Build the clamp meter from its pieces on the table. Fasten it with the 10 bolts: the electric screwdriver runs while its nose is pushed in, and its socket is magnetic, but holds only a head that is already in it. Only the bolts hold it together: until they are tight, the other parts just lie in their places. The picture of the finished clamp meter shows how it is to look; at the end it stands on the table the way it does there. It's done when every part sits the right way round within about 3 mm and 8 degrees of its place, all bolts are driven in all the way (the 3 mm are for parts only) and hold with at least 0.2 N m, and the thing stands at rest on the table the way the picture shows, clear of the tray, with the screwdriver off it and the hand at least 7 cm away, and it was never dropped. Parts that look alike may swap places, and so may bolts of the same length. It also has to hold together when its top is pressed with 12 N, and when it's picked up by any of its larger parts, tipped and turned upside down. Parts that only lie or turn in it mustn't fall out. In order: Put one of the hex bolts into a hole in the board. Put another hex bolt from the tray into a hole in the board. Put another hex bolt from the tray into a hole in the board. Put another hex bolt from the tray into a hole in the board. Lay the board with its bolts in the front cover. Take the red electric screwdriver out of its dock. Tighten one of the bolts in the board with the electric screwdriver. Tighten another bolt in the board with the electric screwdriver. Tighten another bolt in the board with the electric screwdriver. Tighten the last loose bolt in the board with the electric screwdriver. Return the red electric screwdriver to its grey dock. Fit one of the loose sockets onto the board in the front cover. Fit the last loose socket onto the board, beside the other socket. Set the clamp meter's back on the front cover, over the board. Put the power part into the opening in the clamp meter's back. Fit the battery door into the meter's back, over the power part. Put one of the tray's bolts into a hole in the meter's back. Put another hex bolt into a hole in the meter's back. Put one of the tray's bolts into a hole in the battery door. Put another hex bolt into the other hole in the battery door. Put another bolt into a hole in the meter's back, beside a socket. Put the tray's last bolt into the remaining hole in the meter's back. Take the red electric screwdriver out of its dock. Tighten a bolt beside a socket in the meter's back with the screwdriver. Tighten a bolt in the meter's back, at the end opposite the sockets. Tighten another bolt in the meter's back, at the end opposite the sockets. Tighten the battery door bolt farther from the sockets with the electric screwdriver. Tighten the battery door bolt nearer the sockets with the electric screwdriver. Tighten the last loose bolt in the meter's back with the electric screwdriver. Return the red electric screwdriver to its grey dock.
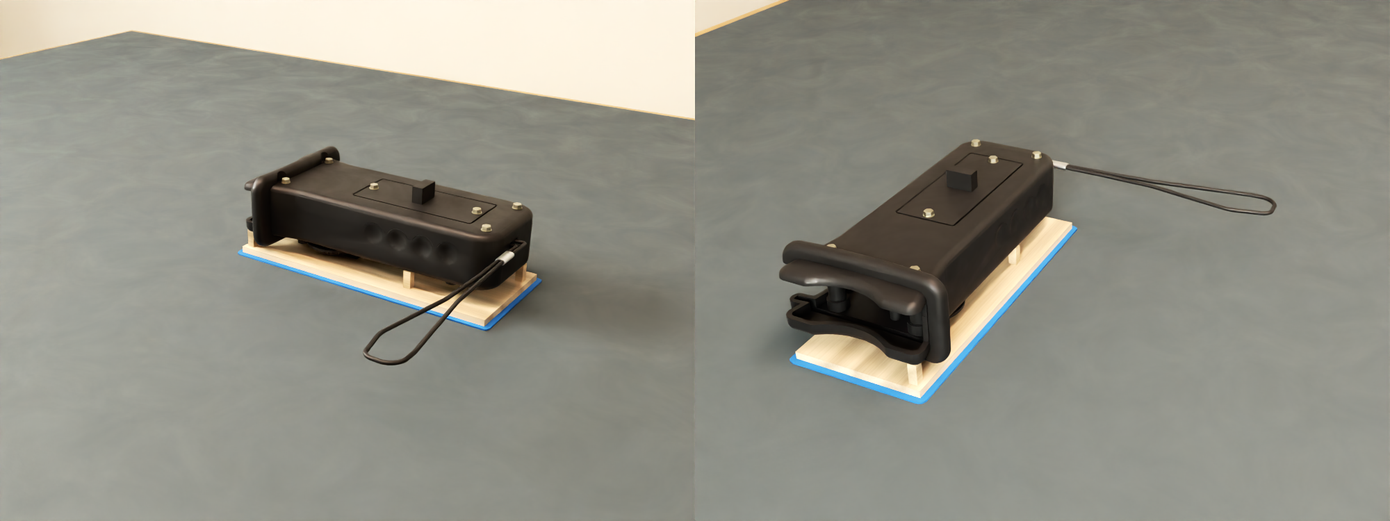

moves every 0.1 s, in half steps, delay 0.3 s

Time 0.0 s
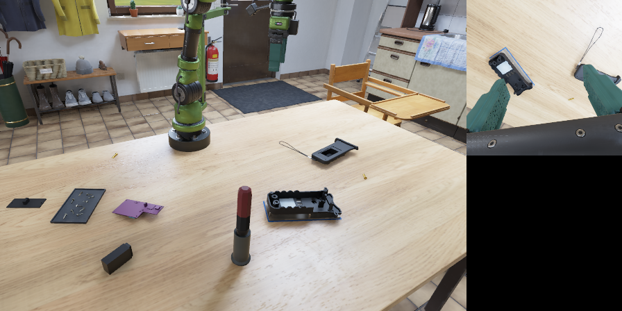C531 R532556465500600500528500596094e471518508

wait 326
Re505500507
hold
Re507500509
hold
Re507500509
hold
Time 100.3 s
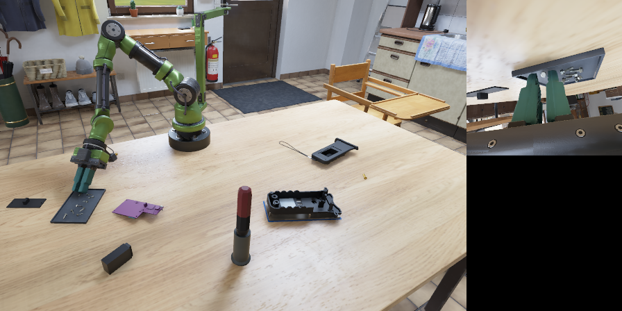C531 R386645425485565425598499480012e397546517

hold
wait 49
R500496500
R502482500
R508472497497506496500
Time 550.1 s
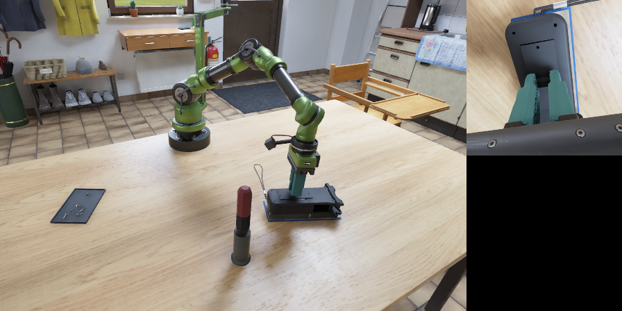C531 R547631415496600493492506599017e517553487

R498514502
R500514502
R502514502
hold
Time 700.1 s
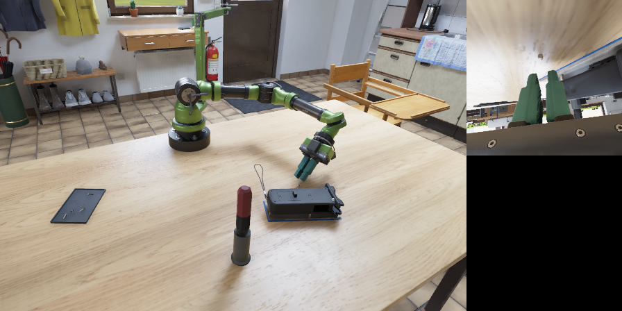C531 R557639444446565447570500428012e535599531

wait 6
R500504500
R500512500
R500518500
R500520500
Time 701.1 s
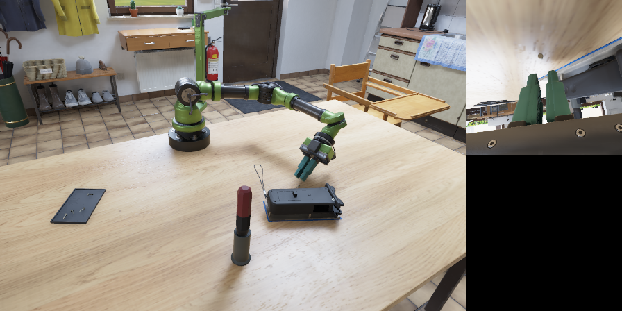C531 R557639444446565447570500428012e535599531

R500520500
R500518500500498500500
R500512500
hold
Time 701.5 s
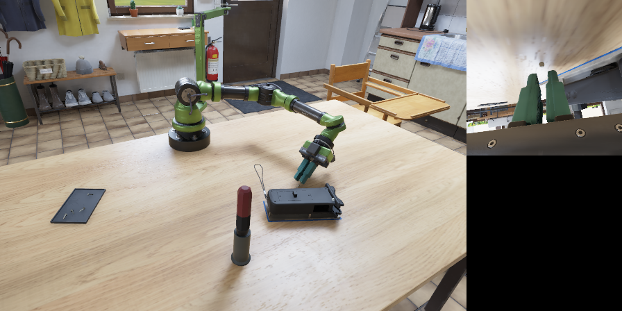C531 R557643444446565447570500428012e535600531

hold
R500500500500500500488
hold
hold
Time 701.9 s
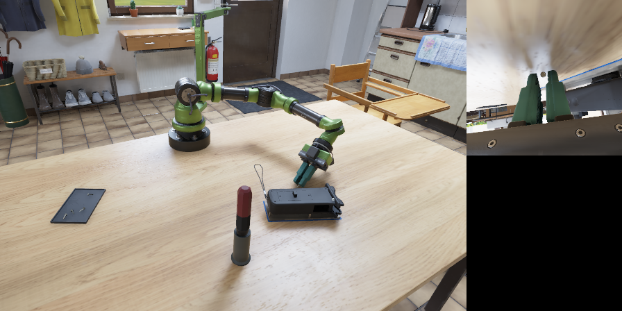C531 R557645444446565446570500429012e534602531

hold
hold
hold
hold
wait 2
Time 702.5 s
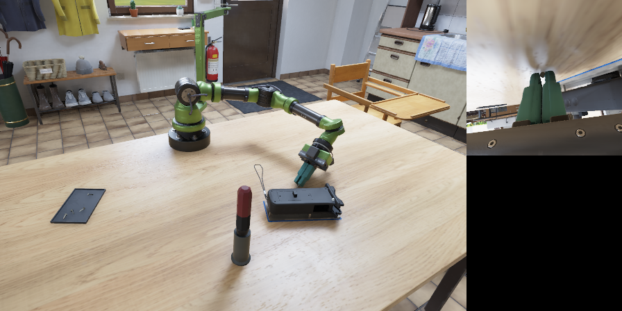C531 R557645444446565446570500429006e534602531

hold
hold
hold
hold
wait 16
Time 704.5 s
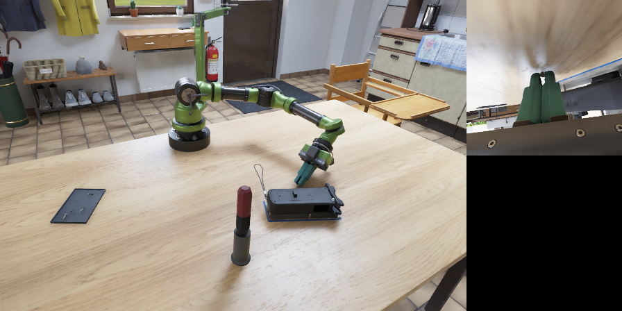C531 R557645444446565446570500429005e534602531

hold
hold
hold
hold
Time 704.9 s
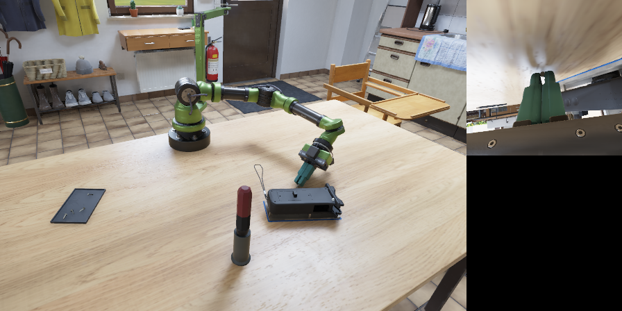C531 R557645444446565446570500429005e534602531

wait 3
R500494500
R500480500
R503464493505500493500
R507454483516498483500e505452483
R514450472528498473500
R520452462538496462500
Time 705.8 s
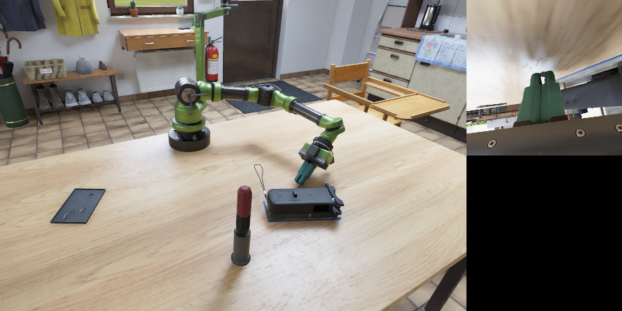C531 R557643444446565446570500429005e534600531

R524458458546496456500
R523464456547496454500
R525468456547496454500
R525472456547494454500
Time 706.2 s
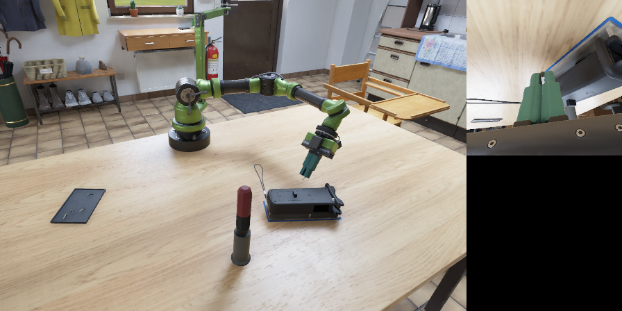C531 R560633438462583460572500430005e535585524

R525476456546494456500
R524484458544496459500
R519496467539498466500
R513514478529498475500
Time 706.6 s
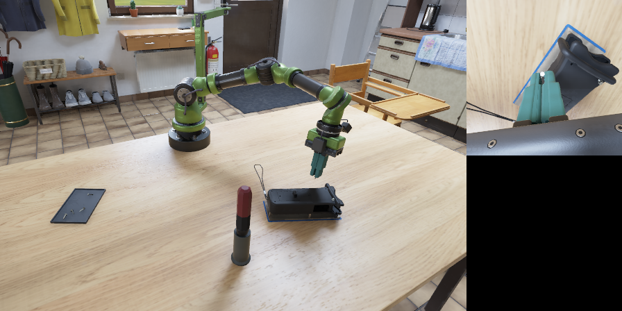C531 R565626428494600494574500433005e530568499

R508528489516498485500
R504536497507500493500
R500530500
hold
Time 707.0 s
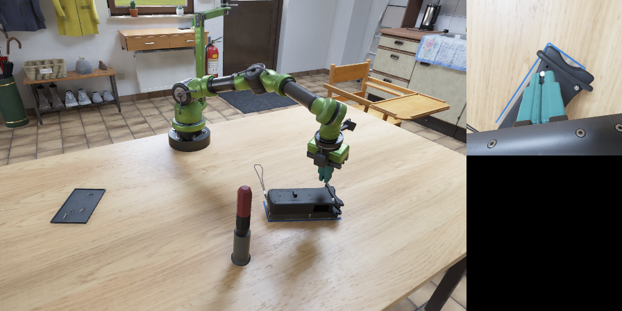C531 R569625421521595524576500435005e520571474

hold
hold
hold
hold
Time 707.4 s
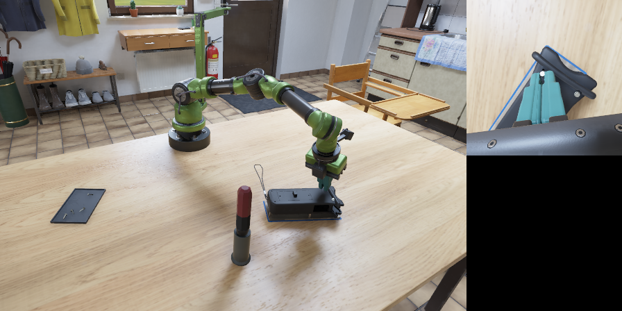C531 R570630421523594525576499435005e520572475

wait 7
R505504503e507508505
R509508507
R509506507
R505502503
hold
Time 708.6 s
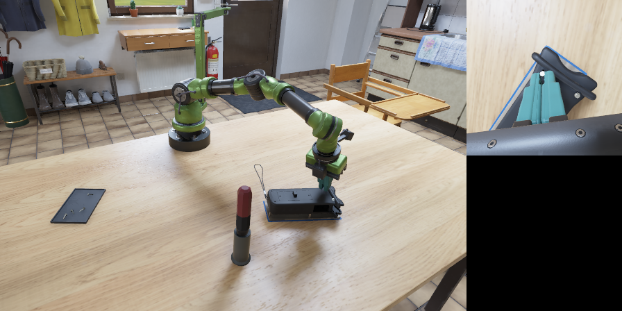C531 R570630421522594525576499435005e521573475

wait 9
R500502502
R499502504
hold
hold
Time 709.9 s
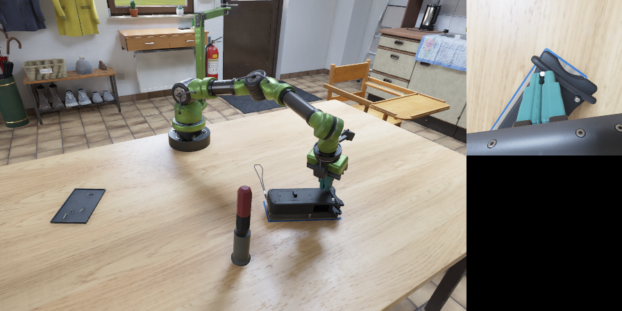C531 R571630421522594525576499435005e521574475

R500498500
hold
hold
hold
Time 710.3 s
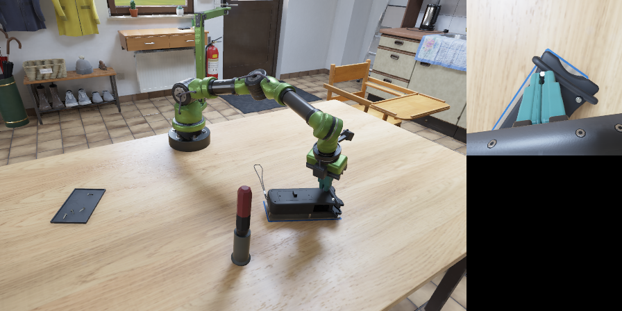C531 R571631422522594525576499435005e522573476

hold
R500500500
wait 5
R500502498
R500504498
R500504500
R500502502
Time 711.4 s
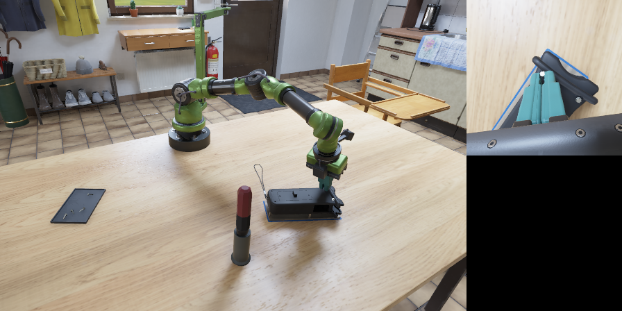C531 R571631422522594525576499435005e522573476

R500502502
R501502504
hold
hold
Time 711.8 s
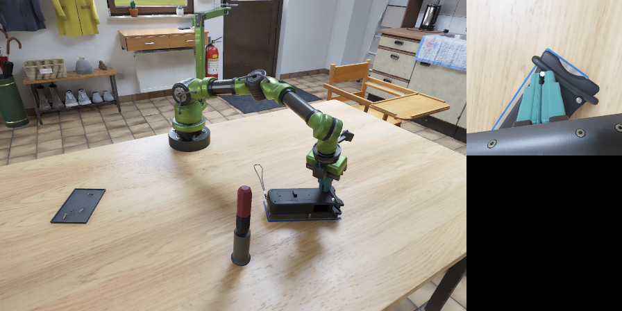C531 R571631422522594525576499435005e522574476

R502504502
hold
hold
hold
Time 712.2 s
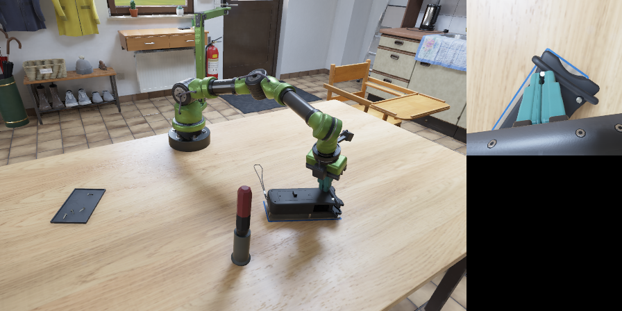C531 R571631422522594525576499435005e522573477

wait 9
R502502502500500500514
R502502502500500500507
hold
hold
hold
hold
hold
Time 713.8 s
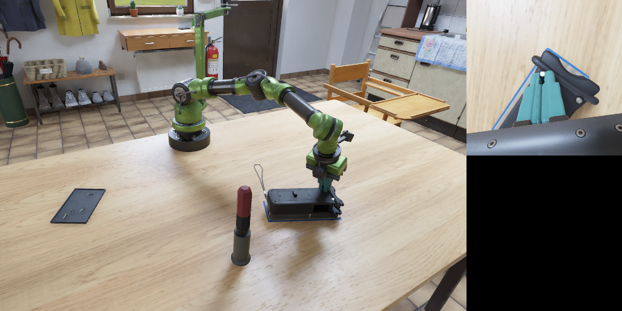C531 R571632422522594525576499435008e522574476

hold
R500500500
hold
hold
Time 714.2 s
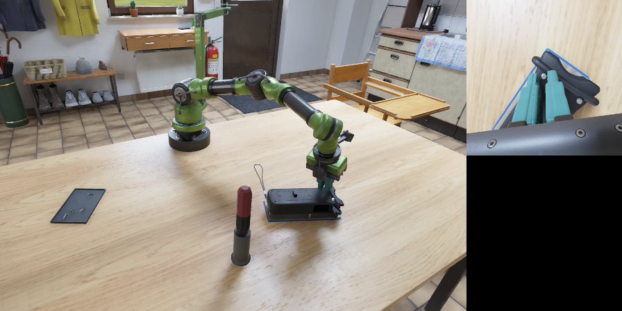C531 R571632422522594525576499435011e522574476

hold
hold
hold
hold
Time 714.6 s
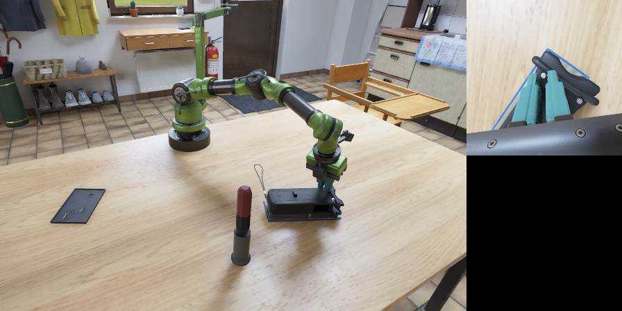C531 R571632422522594525576499435011e522574476

hold
hold
hold
hold
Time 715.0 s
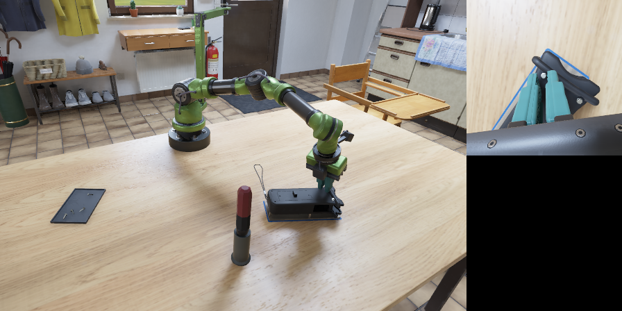C531 R571632422522594525576499435011e522574476

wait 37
R500494500
R500480500
R490468500500498500500
R467462499498496502500
R446462502496494503500
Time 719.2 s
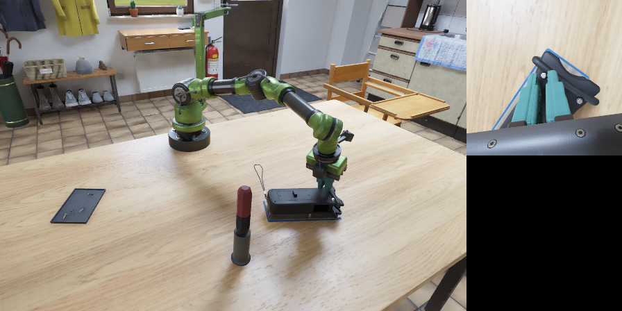C531 R571631422522594525576499435012e522573476

R424464504495492505500
R410468504493490505500
R406468507493488505500e489448534
R404470507495488507500
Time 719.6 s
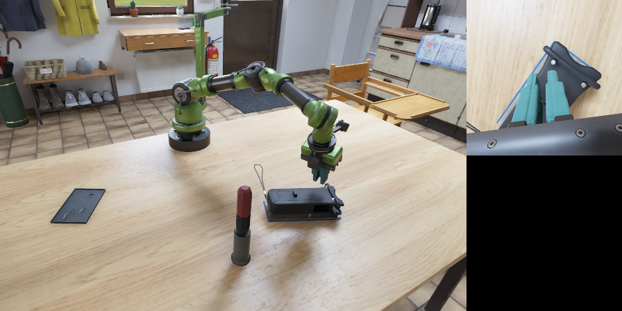C531 R564623422521595524578499437012e521566479

R406472507495490507500
R406472507493490507500
R406472507493490507500
R406472507495490505500
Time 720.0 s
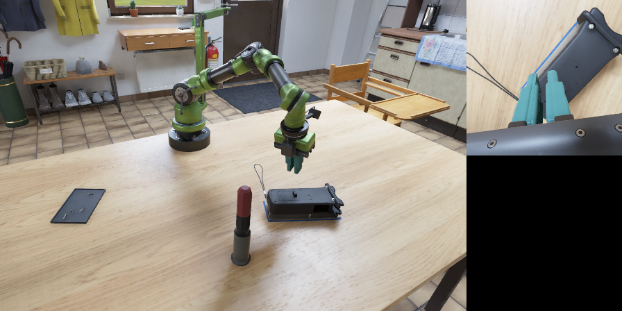C531 R541616423515597520583499444012e517551488

R404472505495490505500e472462517
R404472505493490505500
R404474509495490505500
R405474511495490505500
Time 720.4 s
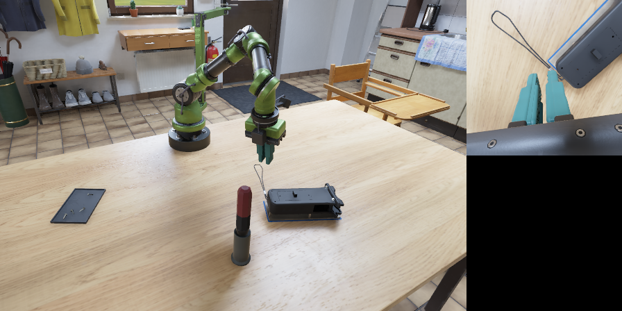C531 R520610425511598516587499450012e510541493

R405474511493490505500
R407474511493490505500e464470516
R407474513495492505500
R407474515494492503500
